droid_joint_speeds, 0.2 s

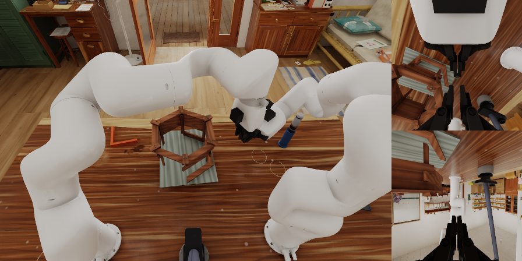R joints -16 4 2 130 45 105 32, 351 -214 236, -47 82 -31, -87 -50 0, 2. L joints 53 20 11 80 -4 80 4, 331 -177 294, 0 0 -100, -87 -50 0, 11. Camera -83 -3 804, 64 -2 -77, -4 -100 0

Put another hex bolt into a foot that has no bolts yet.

[0.00, 0.00, 0.00, 0.00, 0.00, 0.00, 0.00, 1.00, 0.01, 0.08, 0.00, 0.04, -0.02, -0.12, 0.01, 0.87]
